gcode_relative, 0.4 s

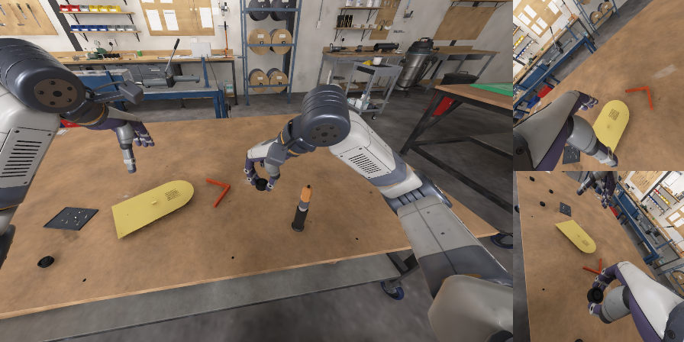R 442 -71 288, 0 1 -100, 74 68 1, 25, tips 16 26 124, 24 66 125, 7 66 125, -10 43 56, -22 42 51. L 538 228 339, -1 0 -100, -100 0 1, 96, tips 15 12 123, 21 -106 124, 4 -106 125, -13 -107 122, -28 -104 102. Base. Head -8 40. Camera 134 -13 588, 76 -11 -64, -14 -99 0

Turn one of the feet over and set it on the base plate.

T1 G91 G1 X0.0 Y0.0 Z0.0 A0.0 B0.0 C0.0 S10.3
M100 (base) -1.2 127.4 0.1
